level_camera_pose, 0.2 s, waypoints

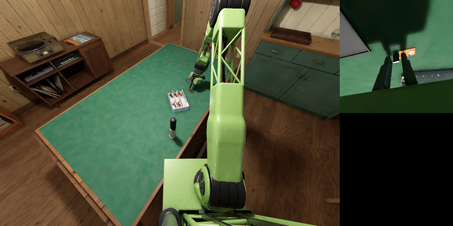R 193 769 839, -23 97 -9, 43 2 -90, 24. Base. Head 0 54. Camera 783, 0 81 59, 100 0 0
R548692460477597491543502410024 B500500500 E500500

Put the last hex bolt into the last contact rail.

R548690460
